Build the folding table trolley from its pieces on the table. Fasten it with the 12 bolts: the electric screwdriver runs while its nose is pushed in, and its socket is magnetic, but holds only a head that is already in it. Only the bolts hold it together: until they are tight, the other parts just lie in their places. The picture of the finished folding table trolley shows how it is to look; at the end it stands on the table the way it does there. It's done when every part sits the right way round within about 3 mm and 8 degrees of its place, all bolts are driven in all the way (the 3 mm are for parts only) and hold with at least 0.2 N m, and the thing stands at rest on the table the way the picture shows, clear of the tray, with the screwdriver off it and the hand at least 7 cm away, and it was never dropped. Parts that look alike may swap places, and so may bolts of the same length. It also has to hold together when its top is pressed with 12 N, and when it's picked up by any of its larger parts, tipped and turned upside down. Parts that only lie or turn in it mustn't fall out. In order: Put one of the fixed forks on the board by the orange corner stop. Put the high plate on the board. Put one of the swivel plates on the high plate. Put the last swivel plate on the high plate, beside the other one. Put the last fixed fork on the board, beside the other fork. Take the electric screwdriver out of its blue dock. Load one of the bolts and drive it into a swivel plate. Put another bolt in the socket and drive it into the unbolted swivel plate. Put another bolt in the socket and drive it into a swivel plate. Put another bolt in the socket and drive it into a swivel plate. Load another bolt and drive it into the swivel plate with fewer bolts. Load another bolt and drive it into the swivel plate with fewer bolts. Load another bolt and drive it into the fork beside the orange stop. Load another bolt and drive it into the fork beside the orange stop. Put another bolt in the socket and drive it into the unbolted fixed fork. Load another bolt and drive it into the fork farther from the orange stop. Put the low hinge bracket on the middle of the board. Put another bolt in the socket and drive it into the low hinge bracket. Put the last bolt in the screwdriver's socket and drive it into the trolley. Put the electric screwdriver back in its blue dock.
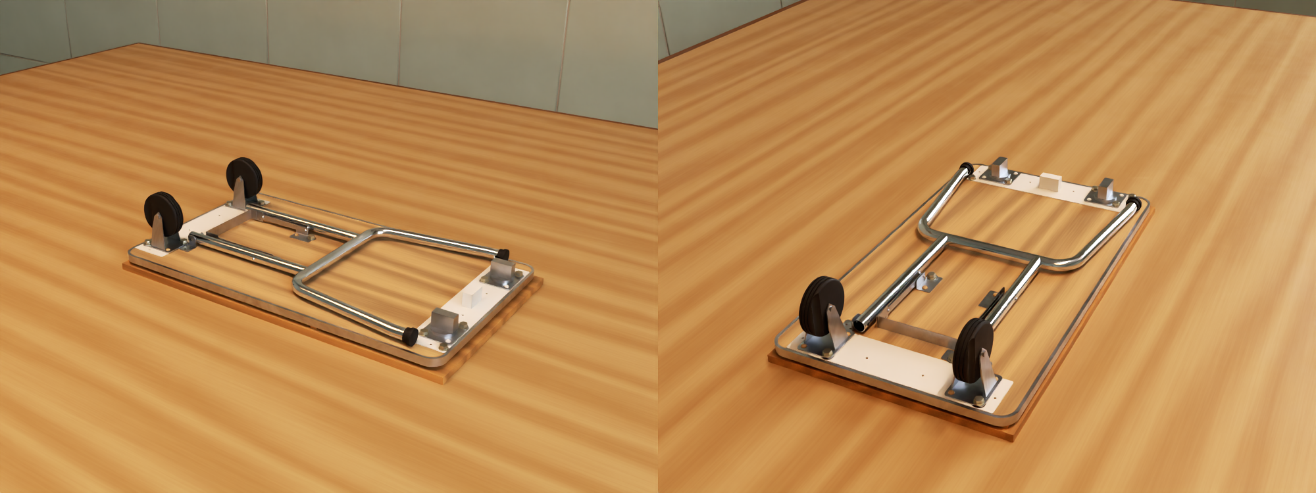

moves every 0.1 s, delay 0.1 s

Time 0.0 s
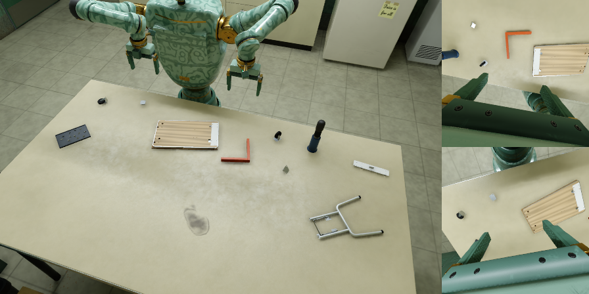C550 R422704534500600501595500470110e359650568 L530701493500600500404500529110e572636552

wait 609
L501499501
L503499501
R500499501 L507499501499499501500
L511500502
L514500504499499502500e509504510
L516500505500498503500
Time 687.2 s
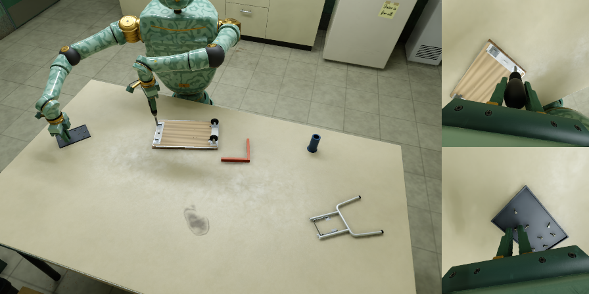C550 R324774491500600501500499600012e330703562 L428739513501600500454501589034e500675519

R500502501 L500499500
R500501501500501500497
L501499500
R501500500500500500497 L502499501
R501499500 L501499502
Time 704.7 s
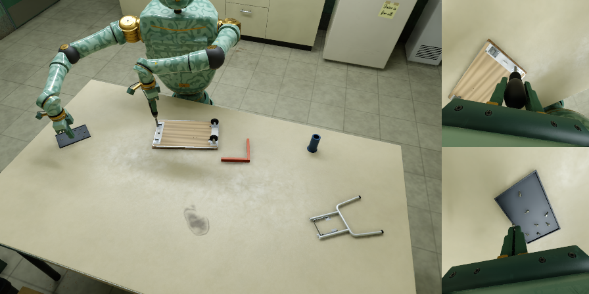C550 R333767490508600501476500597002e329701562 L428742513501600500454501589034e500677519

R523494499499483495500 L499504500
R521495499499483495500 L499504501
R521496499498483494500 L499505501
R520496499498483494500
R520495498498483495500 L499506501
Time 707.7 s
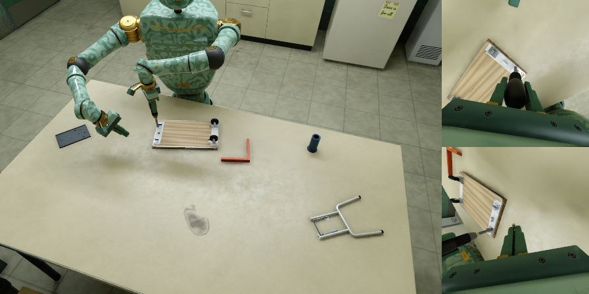C550 R401758487559580512437554444002e342708546 L428743513501600500453501589034e500677519

R520500498490487493500
R521499499490487492500 L500503501500500501500
R520499499490487493500
R520500499490487493500
R521500498490487493500
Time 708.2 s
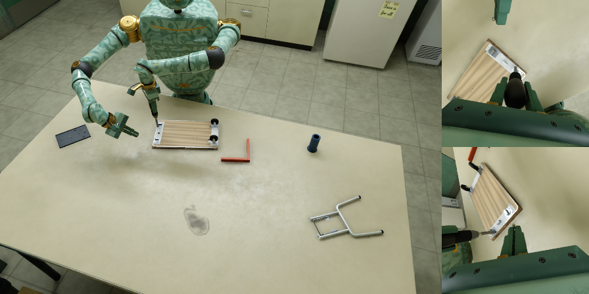C550 R412758486566574514462549421002e346711544 L428743513501600499453501588034e500677518

R520500498489488493500
R520500498489488492500
R520501499489488492500
R520501499489489493500
R521501500489489493500
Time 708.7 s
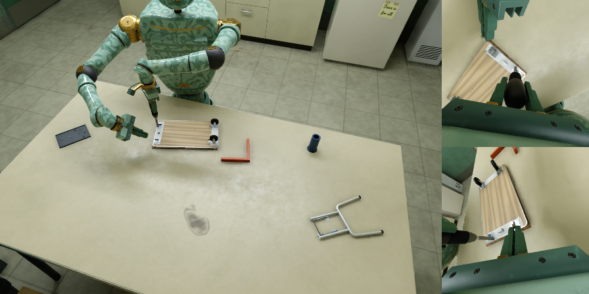C550 R423759485572567515488534407002e351715541 L428743513501600499453501588034e500677518

R520501499488489492500
R520502499488489492500
R520502498488490493500
R521503499488490493500
R519506499490491493500
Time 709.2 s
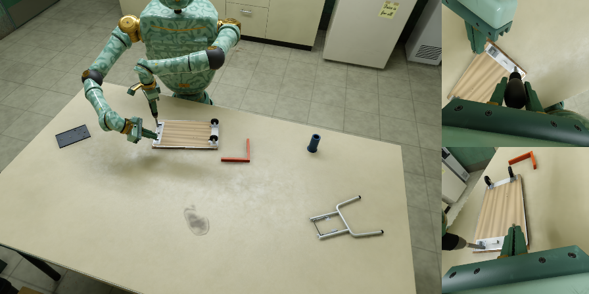C550 R434760484578560517511513401002e357719538 L428743513501600499453501588034e500677518

R517510499492493495500
R515513501494495497500
R513516502497497498500
R508517501
R505515501
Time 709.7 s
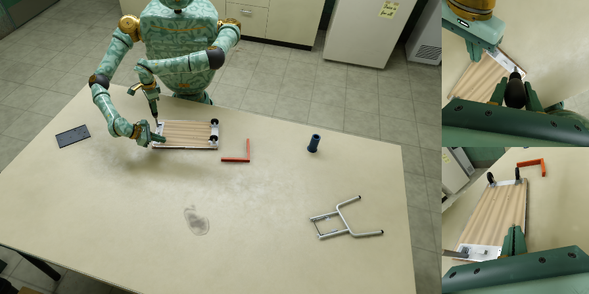C550 R442767484580556519522501402002e364724537 L428743513501600499453501588034e500677518

R503512501
R502507501
R500503500
R499502500
hold
hold
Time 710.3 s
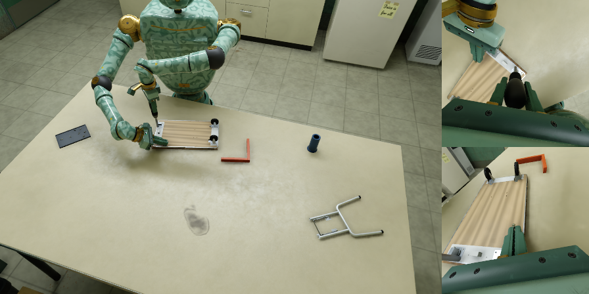C550 R444771484581556519522501402002e366726537 L428743513501600499453501588034e500677518

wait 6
L499503500
L499502500
L499499500
L500496500
L500491500
L502485499501501502500
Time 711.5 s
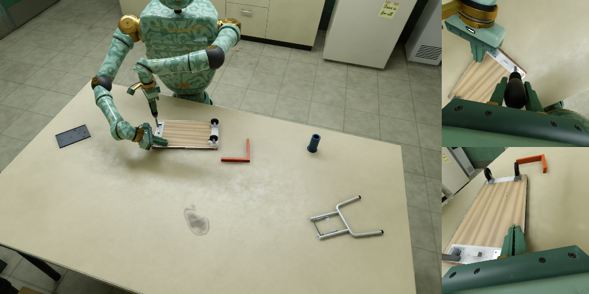C550 R444771484581556519522501402002e366727537 L428742513501600500453501588034e500677519

R499499500 L507481497501502504500
R499495501499501501500 L515482495502502507500
R500489503499502501500 L525484491502503510500
R502485506500504501500 L533485488503505513500
R505484509500508502500 L537487485504506515500
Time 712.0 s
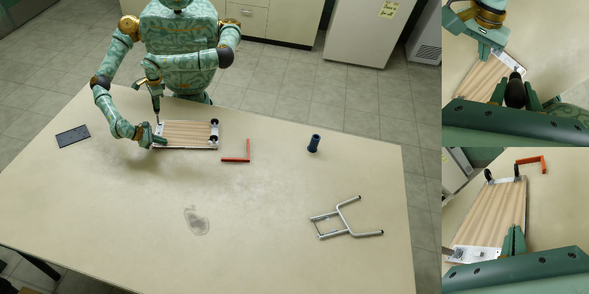C550 R443769485581557517520500402002e364726538 L434733510490600502457494590034e512675517

R507484514500512503500 L539488484504507516500
R508485518500515503500 L540488484504507517500
R509486520501516503500 L540488484503506517500
R510487521501517503500 L540488485503505516500
R509489521500517502500 L539488485503505516500
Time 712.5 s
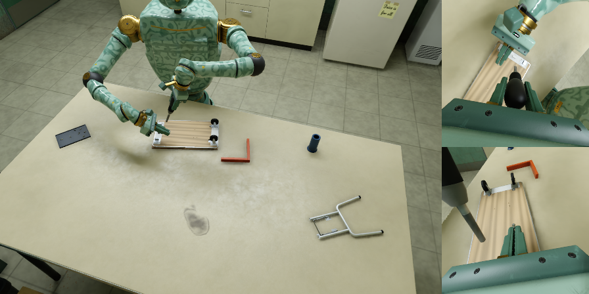C550 R447761492579561499498501400002e353726545 L455727502461592511472477593034e545687520

R508490519500515501500e488497507 L535489487502505515500
R507490516501513500500 L529491490501504512500
R505493510501509500500 L521494493501503508500
R502495506500505500500 L513496495500502505500
R501498503500502500500 L506498498500501503500
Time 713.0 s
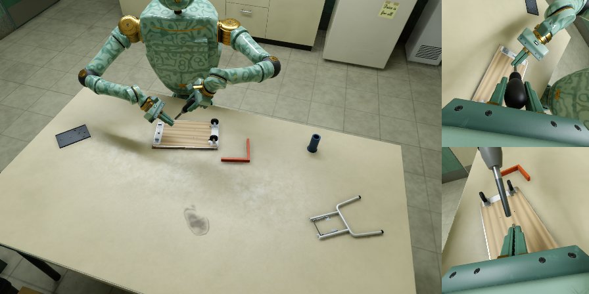C550 R451756501575563479472501404002e348725549 L473722495441579518487469594034e561695528

R500499501500501500500
hold
hold
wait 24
L499500501
L498502501
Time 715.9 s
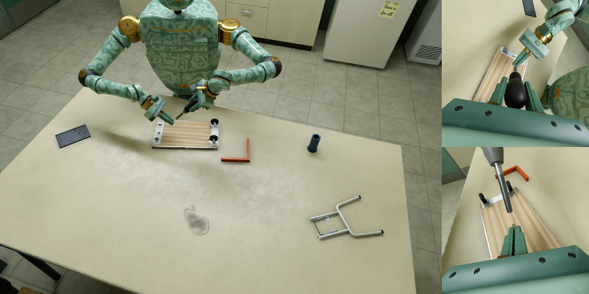C550 R451755502574563477470501405002e348725549 L474721495440578518488469594034e562696529

L497504502
L495507503
L493509504
L494508504
R500499501 L496505502
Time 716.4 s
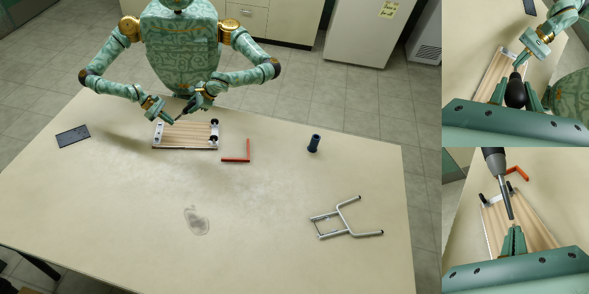C550 R451755502574563477470501405002e348725549 L472725496440578518488469594034e561698529

L497503502
L498503502
L498503502
L497504502
L497504502
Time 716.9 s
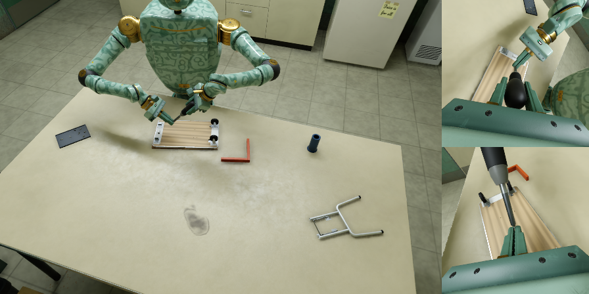C550 R451756502574564477470501405002e348725549 L470727496439578518488469594034e561699529

L497504502
L497504502
L496504502500500500500
L496504502
hold
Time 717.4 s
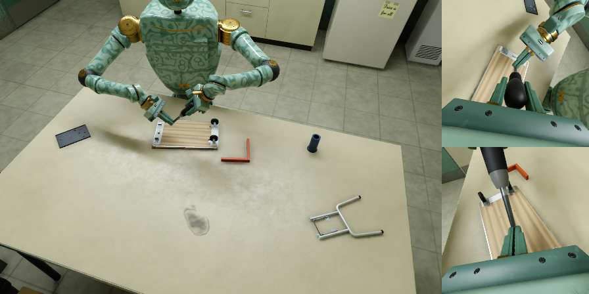C550 R450756502573564477470501405002e348725549 L470729496440578518488469594034e560700528

L498503502
R503496500499500499500
hold
L498503502
R502495500
